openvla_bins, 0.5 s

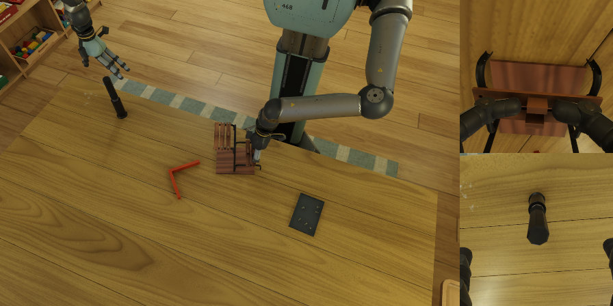R -492 -326 1230, 0 53 85, 93 31 -20, 126, tips 0 -75 145, 23 103 129, 0 74 146, -23 102 129. L 93 -2 1273, -17 51 84, -2 85 -52, 27, tips 0 23 129, 23 -102 129, 0 -21 130, -23 -100 131. Base. Camera 1143, 0 -53 -85

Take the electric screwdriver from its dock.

128 132 134 131 136 138 190 128 142 132 128 123 132 128 106 133 128 123 132 129 121 116 128 129 129 55 128 128 128 128 128 128 128 128 128 128 128 128 128 128 128
